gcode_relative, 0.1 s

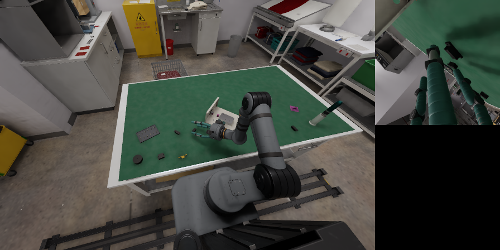R 500 -12 57, 66 65 -38, -28 -27 -92, 72. Base. Camera 12 152 765, 58 -13 -80, -22 -98 0

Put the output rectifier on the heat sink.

G91 G1 X1.7 Y2.2 Z1.2 A-4.5 B4.1 C0.3 S70.8
